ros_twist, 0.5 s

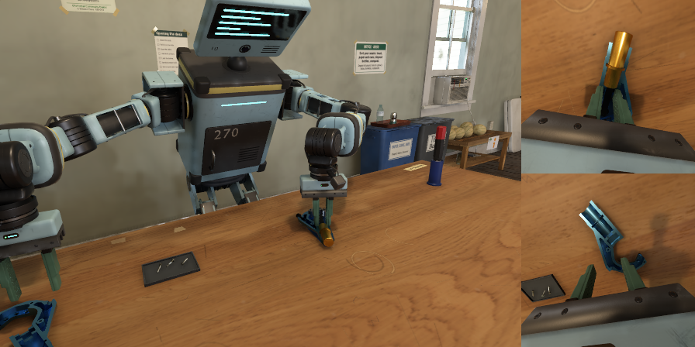R 567 -586 836, -1 0 -100, -9 -100 0, 46. L 564 22 791, 0 0 -100, -49 -87 0, 19. Base. Camera 1115 -438 1143, -85 44 -29, 47 88 -5

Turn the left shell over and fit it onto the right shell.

right_twist: {linear: {x: 0.000, y: 0.000, z: 0.000}, angular: {x: 0.00, y: 0.00, z: 0.00}}
right_gripper: {position: 0.046}
left_twist: {linear: {x: -0.001, y: 0.002, z: 0.068}, angular: {x: 0.00, y: 0.00, z: 0.00}}
left_gripper: {position: 0.019}
cmd_vel: {linear: {x: 0.000, y: 0.000}, angular: {z: 0.000}}
